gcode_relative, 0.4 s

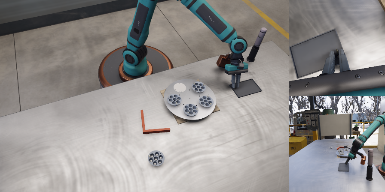R 475 575 19, 48 10 -87, 19 -98 0, 12. Base. Camera 1384 88 1046, -63 -1 -78, -2 100 0

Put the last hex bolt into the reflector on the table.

G91 G1 X-0.2 Y-0.4 Z-1.2 A0.0 B0.0 C0.0 S0.1
